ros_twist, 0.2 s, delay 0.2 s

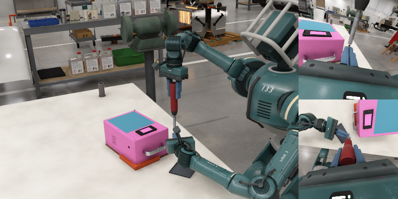R 429 -123 319, 3 2 -100, 50 -87 0, 34. L 431 -113 134, -9 -99 -9, -100 9 0, 2. Base. Camera 792 1140 833, -19 -91 -38, -97 22 -5

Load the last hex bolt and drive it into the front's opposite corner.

right_twist: {linear: {x: -0.005, y: 0.007, z: -0.026}, angular: {x: 0.00, y: 0.00, z: 0.00}}
right_gripper: {position: 0.000}
left_twist: {linear: {x: 0.000, y: 0.000, z: 0.000}, angular: {x: 0.00, y: 0.00, z: 0.00}}
left_gripper: {position: 0.000}
cmd_vel: {linear: {x: 0.000, y: 0.000}, angular: {z: 0.00}}
